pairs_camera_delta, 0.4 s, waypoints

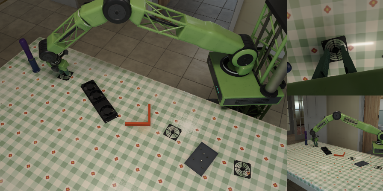R -480 -136 1480, 9 41 91, 95 25 -20, 32. Base. Camera 1084, 0 -63 -78

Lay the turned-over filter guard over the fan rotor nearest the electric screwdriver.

position x=+0 y=+6 z=+10 rotation rx=-0.2 ry=+0.1 rz=+0.2 | base forward=+0 left=+0 turn_left=+0.0
